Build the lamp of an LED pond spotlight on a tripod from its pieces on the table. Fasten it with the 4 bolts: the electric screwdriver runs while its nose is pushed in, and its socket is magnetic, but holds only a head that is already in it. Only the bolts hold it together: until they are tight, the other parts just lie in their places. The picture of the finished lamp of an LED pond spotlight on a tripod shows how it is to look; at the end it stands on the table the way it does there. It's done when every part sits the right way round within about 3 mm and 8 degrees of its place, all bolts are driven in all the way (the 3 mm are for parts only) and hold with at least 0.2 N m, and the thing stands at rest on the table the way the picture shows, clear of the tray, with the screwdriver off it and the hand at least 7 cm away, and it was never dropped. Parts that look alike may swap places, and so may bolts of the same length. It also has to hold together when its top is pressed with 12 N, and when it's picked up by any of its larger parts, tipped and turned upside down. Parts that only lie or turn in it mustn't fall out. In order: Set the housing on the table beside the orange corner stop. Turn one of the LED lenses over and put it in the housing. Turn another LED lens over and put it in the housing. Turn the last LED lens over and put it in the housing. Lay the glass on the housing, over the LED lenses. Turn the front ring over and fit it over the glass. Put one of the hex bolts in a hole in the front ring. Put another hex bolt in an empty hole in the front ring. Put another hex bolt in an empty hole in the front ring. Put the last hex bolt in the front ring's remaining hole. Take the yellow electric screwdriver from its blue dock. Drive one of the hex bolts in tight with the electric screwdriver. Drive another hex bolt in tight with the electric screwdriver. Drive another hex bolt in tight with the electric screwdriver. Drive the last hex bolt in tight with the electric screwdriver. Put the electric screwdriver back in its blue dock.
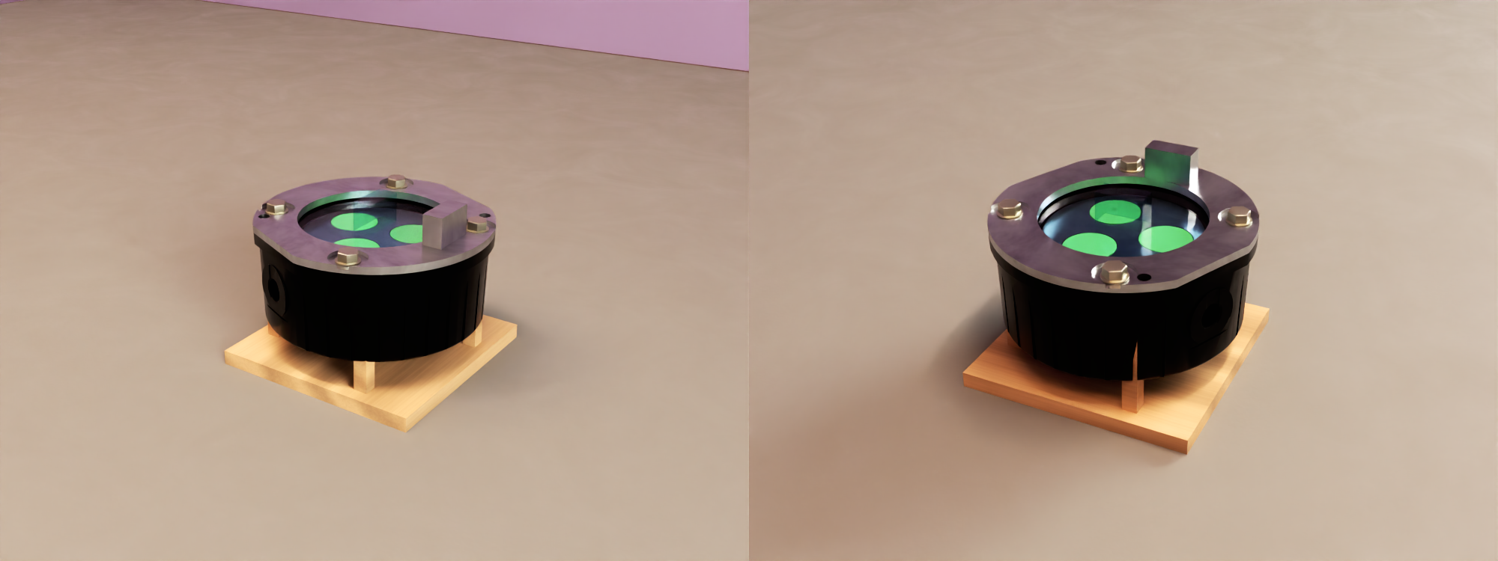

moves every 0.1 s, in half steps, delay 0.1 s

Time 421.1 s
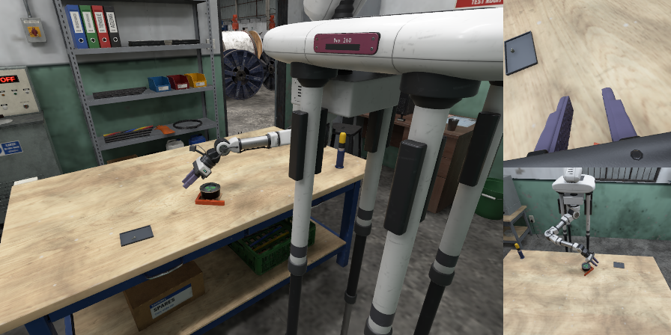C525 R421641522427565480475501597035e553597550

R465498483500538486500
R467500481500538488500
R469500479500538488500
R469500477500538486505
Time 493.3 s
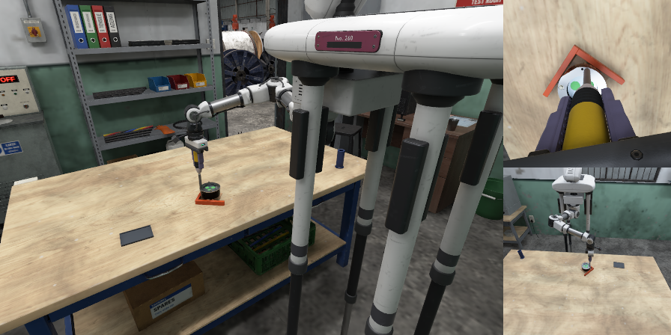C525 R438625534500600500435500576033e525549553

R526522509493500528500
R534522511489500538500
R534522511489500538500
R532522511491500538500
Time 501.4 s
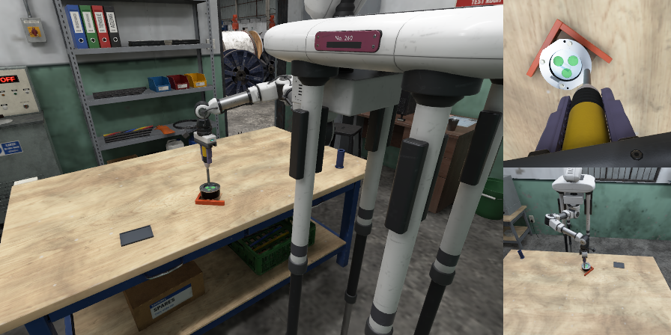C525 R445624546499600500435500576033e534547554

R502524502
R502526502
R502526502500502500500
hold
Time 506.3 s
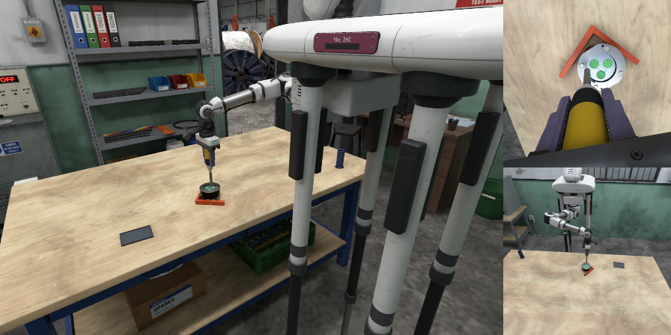C525 R451620528499600502435498576033e537544554

hold
hold
hold
hold
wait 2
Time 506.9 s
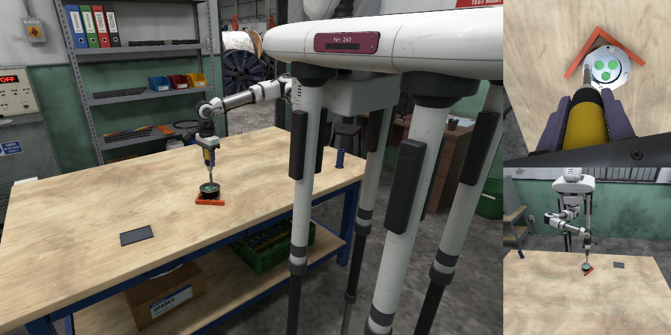C525 R451620528500600500435500576033e536545554

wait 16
R500500498
R498502498
R496504496
R496506494500500502500
R496504496
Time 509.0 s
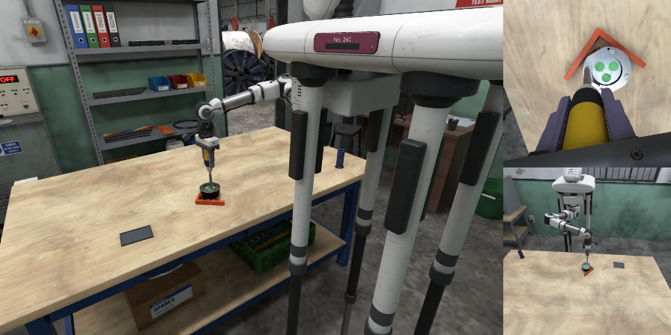C525 R451621527500600500435500576033e536546554

hold
hold
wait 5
R500502500
R500504500
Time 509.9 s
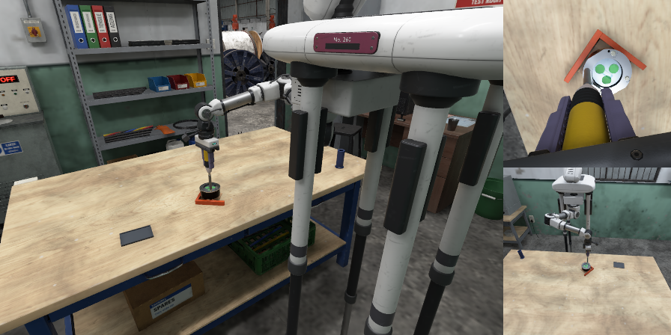C525 R450622527499600500435500576033e535546554

R500504500
R500504500
hold
R500502500
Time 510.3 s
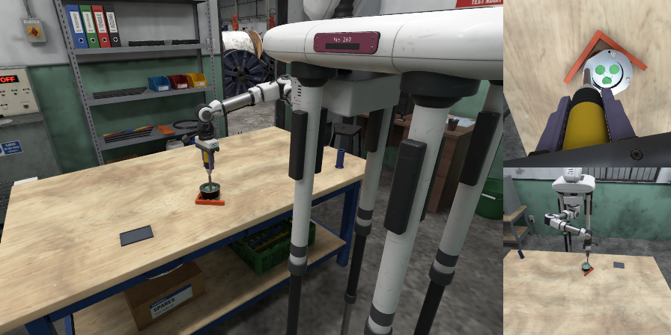C525 R450623526499600499435500576033e535547554

R500502500
R500504500
hold
hold
R500504500
R502506500
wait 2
R500504500
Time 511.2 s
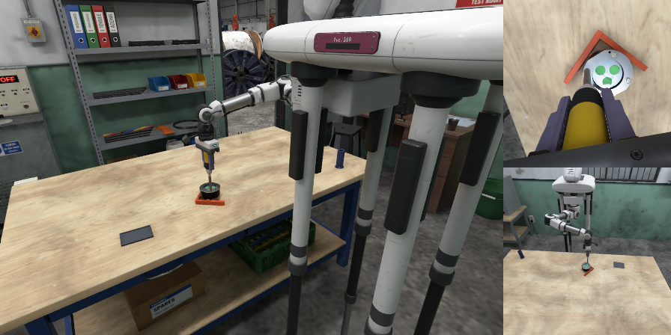C525 R450623526499600500435500576033e535547554

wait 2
R500506500
R500512500
R500516500
R500516500
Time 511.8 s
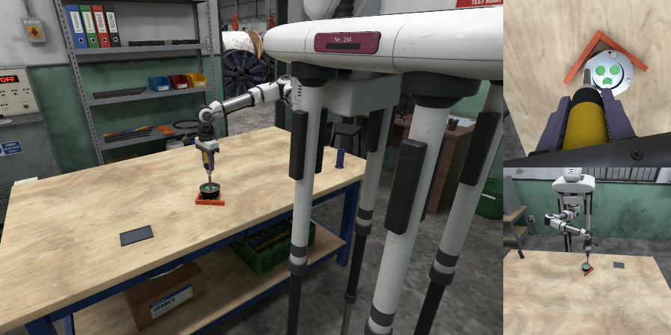C525 R450624526499600500435500576033e535547554

R500516500
R500520502
hold
R502522500
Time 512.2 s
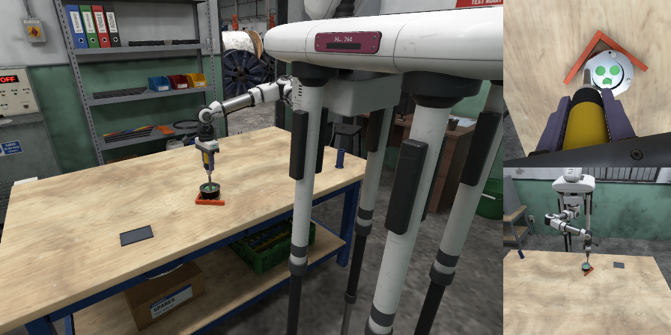C525 R450624526499600500435500576033e535548554

hold
hold
R500522502
hold
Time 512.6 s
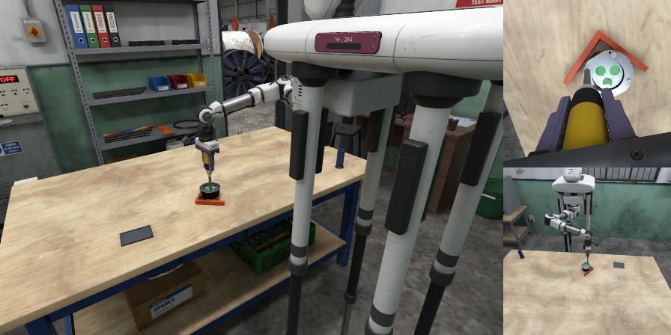C525 R450624526499600500435500576033e535548554

R500522500
hold
R502522500
hold
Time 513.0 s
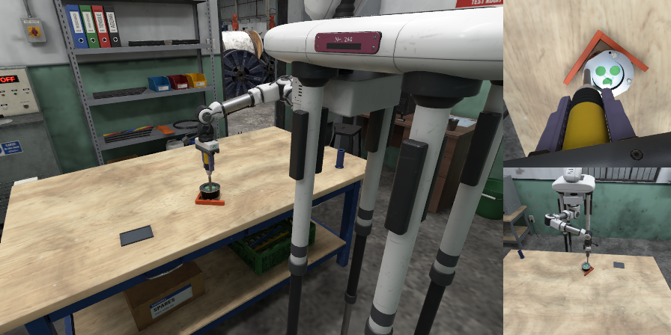C525 R450625526499600500435499576033e535548554

R500524502
hold
hold
hold
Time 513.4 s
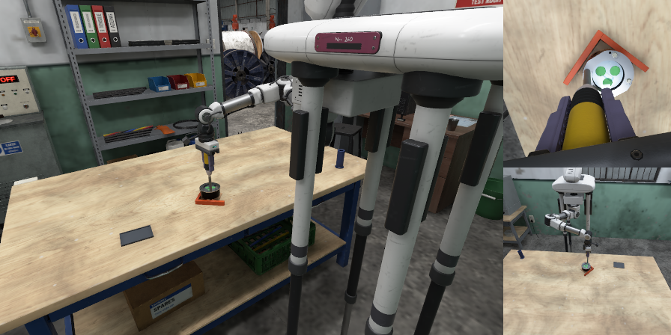C525 R450625526499600500435500576033e535548554

hold
hold
hold
R502522500
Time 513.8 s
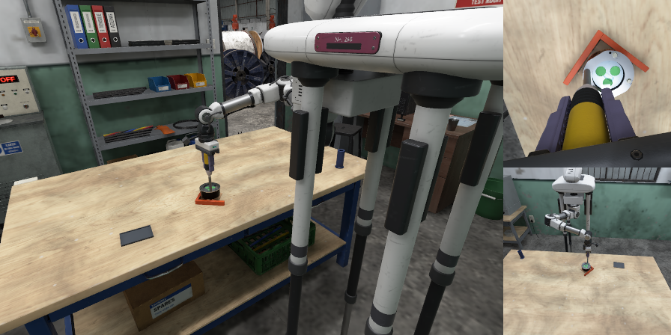C525 R450625526499600500435500576033e535548554

R502524500
hold
hold
hold
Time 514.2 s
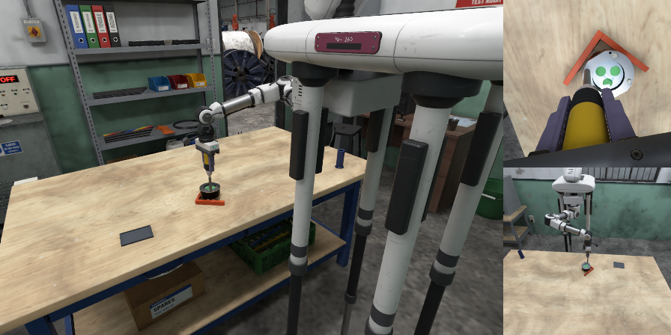C525 R450625526499600500435499576033e535548554

hold
hold
R500524502
hold
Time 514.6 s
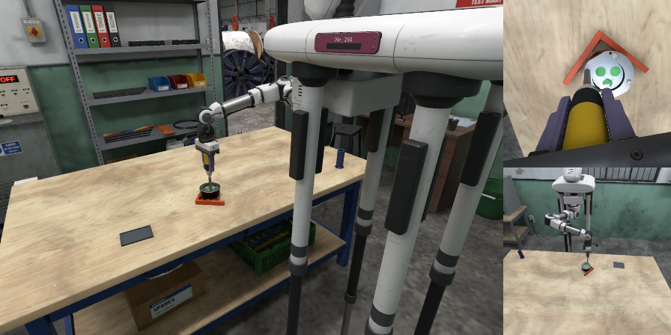C525 R450625526499600500435500576033e535548554

hold
hold
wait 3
Re494486496
hold
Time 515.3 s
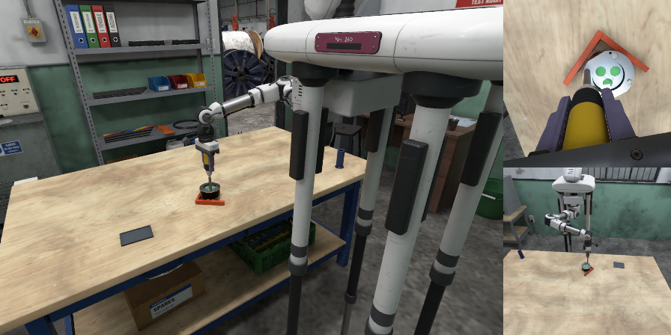C525 R450625526499600500435500576033e534546554

hold
hold
R504522508490500502500
R505520522474500505500
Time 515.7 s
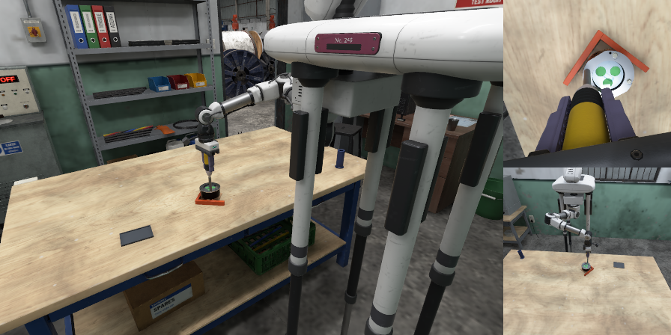C525 R450625527499600497435501576033e535546554

R507520530464500507500
R507520532462500507500
R507520532462500507500
R507518532460500507500
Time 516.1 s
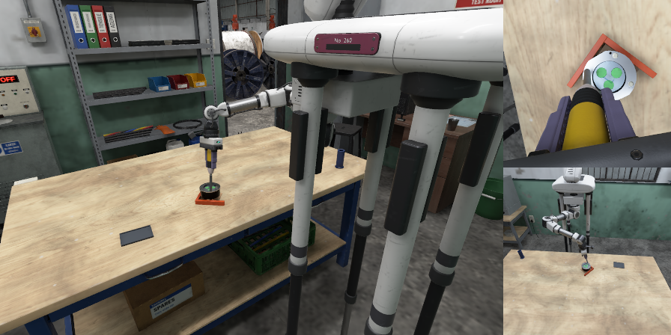C525 R452626534493595470434519573033e545558556

R507514528466500505500
R505510520476500505500
R504500508490500502500
R500488496506500498500
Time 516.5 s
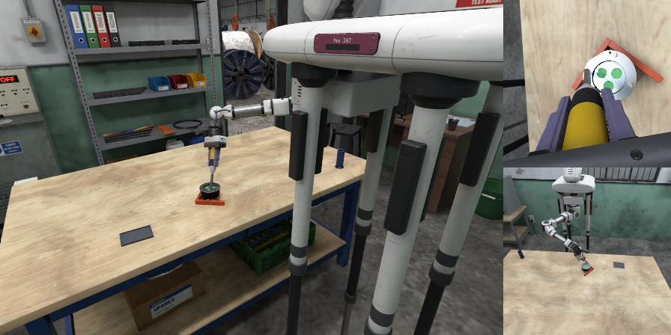C525 R453627539489587452434529569033e548566556

R498476486516498496500
R497470482518498497500
R498474486514500496500
R500482494
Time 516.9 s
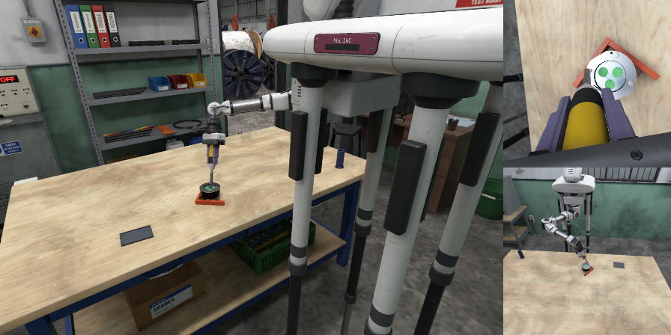C525 R452622536492592463434523571033e547560556

R512478506502500500500
R530468515502500500500
R553464524504500500500
R575466534504500498500
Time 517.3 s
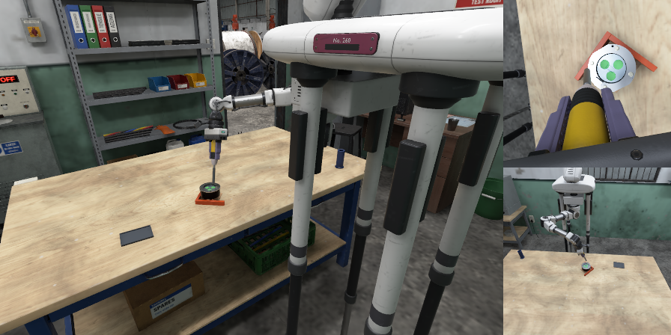C525 R459616539492594466434521572033e553555555

R589470543504500498500
R595476547506500498500
R595480545506500498500
R593482543506500498500
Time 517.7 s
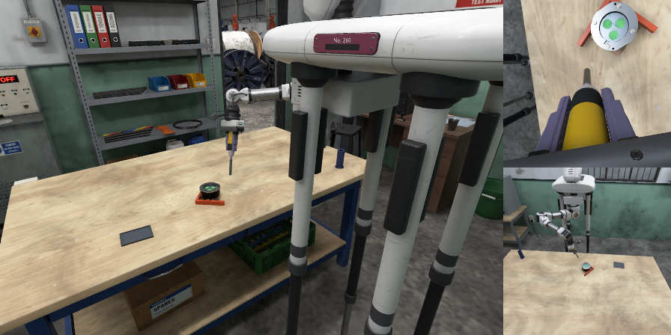C525 R479611548493595470435519573033e572551551

R595486543506502498500
R597488545506502498500
R599488545506500498500
R599490545
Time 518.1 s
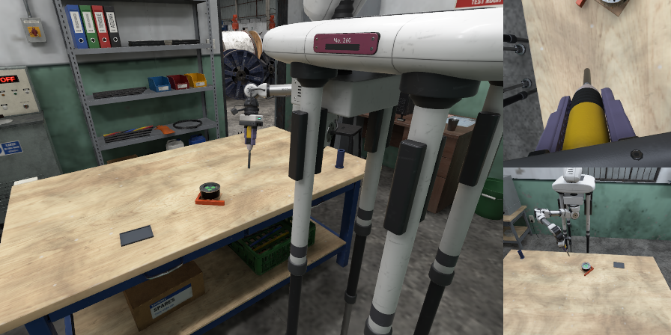C525 R497608556493596474435516575033e585549546

R597492545504500498500
R597494547506500498500
R597494547508500498500
R595494547506500498500e547490459
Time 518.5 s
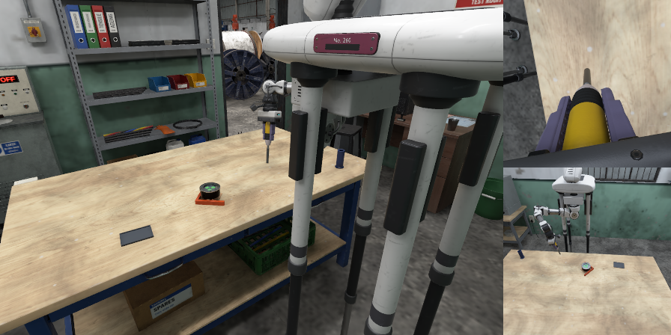C525 R518607566494597478435513575033e599549537

R595494547506500498500
R597494547506500496500
R597496545506500498500
R595496547506500498500
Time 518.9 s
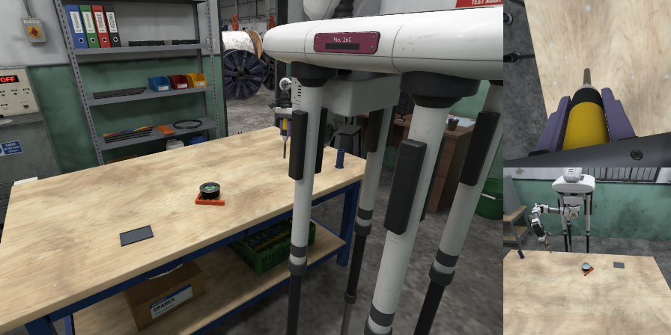C525 R539606576496598482435511576033e609548528

R595498545506500498500
R597498545506500498500
R597498545506500498500
R597498545508500498500
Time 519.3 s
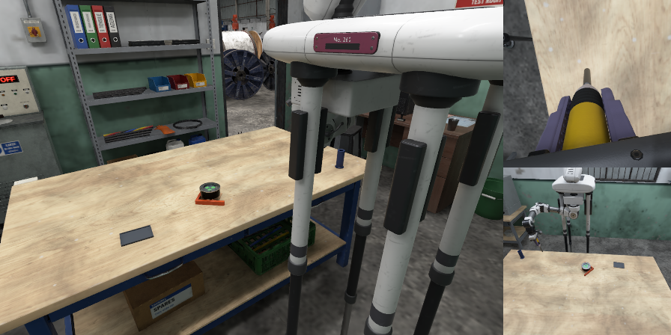C525 R560606586496599486436508576033e615549521

R597500545508500498500
R597500545506500498500
R595500545506500498500
R597502545506500496500
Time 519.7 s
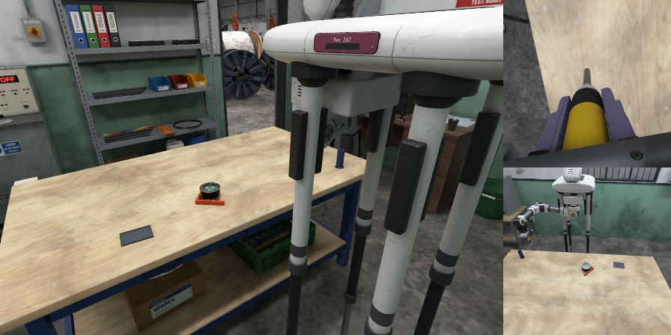C525 R581606596497600491435505576033e618550518

R597502545506500496500
R595502547508500498500
R589504545508500498500
R585506543506500498500
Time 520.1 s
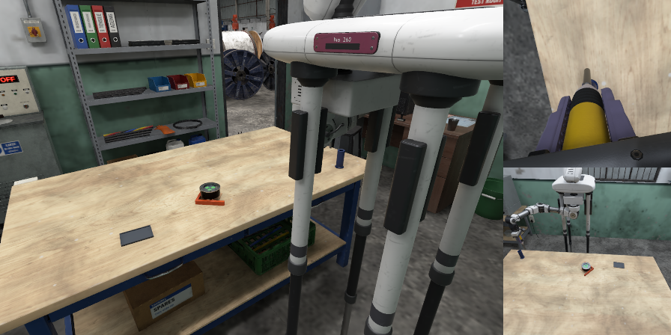C525 R602607605498600496436502577033e618552518

R569508536504500498500
R551510528504500498500
R529508519
R514506510
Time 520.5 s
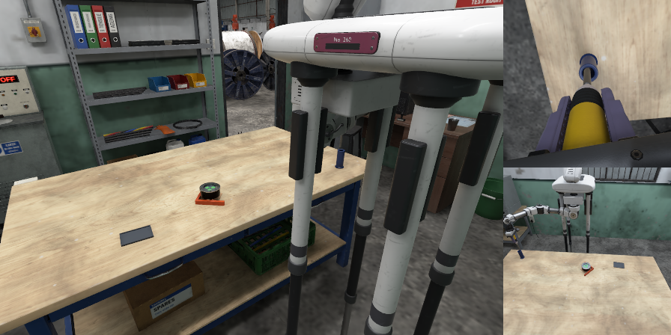C525 R617609612499600498436501577033e615554523

R504504504
hold
R500498500
R500496500502500500500
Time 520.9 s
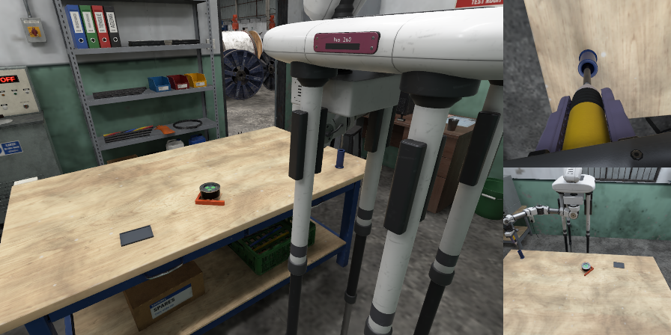C525 R617610613499600499436501576033e614555523

hold
hold
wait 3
R500500500
R500504500
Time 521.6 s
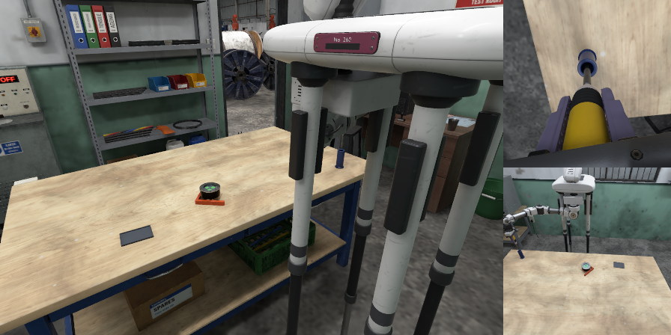C525 R617610613499600499436500576033e615554523

R500508500
R500516500
R500526500
R500534500
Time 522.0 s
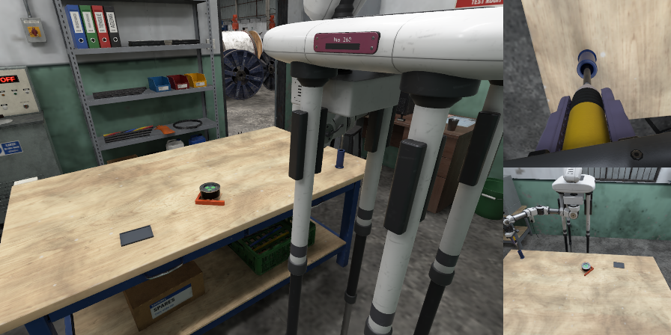C525 R617613613499600499436500576033e615556523

R500540500
R498548500
R498556498
R500558498
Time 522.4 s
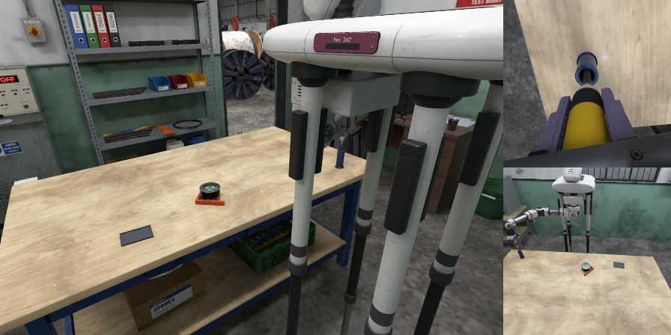C525 R617624613499600499436500576033e615562523

R502552500
R500542500
R500532500
R500522498
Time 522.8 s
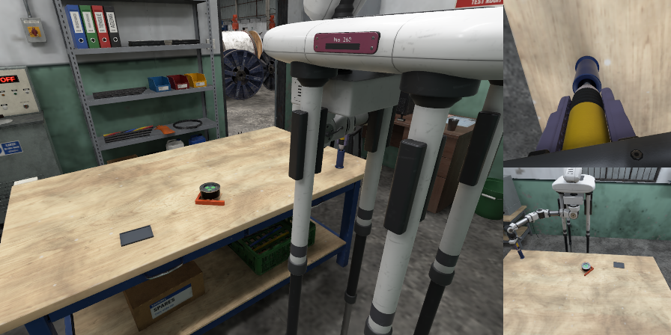C525 R617634613499600499436500576033e615566523

R500514498
R500508500
R500504500
hold
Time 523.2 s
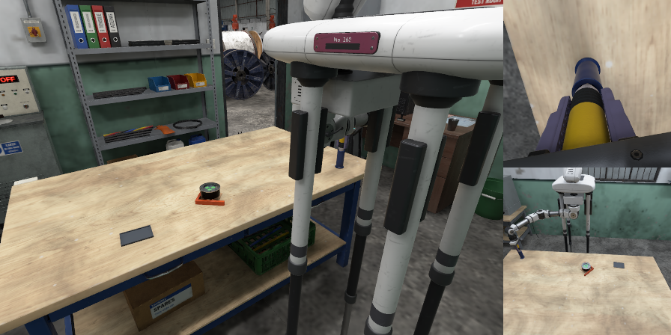C525 R617637613499600499436500576033e615568523

hold
R500498500
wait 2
R500500500500498500519
hold
R500500500500500500500
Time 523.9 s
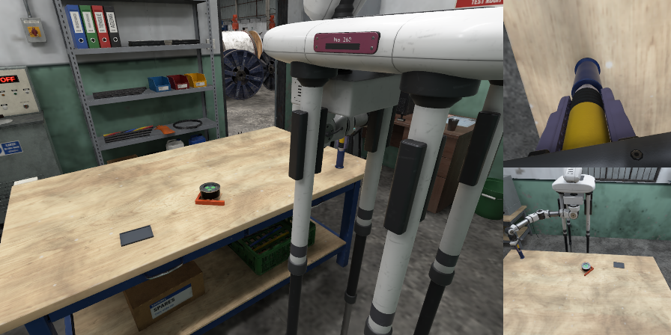C525 R617637613499600499435500576033e615568523

hold
hold
R500500500
R500494500
R500484500
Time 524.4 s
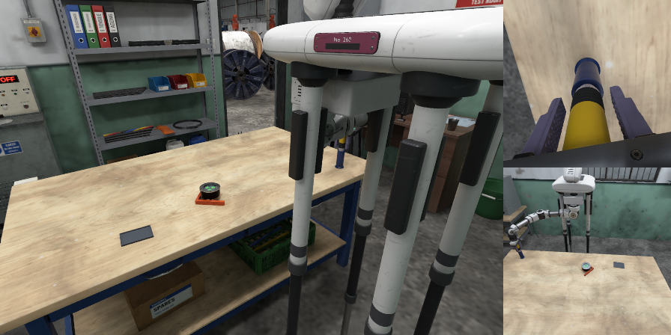C525 R617637613499600499435500576052e615568523

R500466500500500500503
R500446500
R500430500500500500505
R500424500
